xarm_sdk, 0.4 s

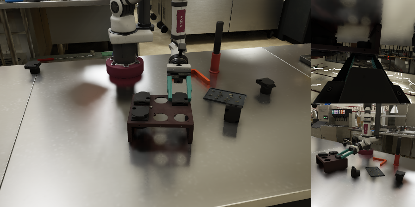R 449 120 90, 91 -23 -34, 24 97 0, 50. Camera 1201 -133 531, -84 19 -51, 22 98 1
arm.set_servo_cartesian([448.6, 120.3, 89.6, -180.0, 69.9, 165.9])
arm.set_gripper_position(526)

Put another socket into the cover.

arm.set_servo_cartesian([447.8, 119.7, 87.6, -180.0, 69.9, 165.9])
arm.set_gripper_position(685)
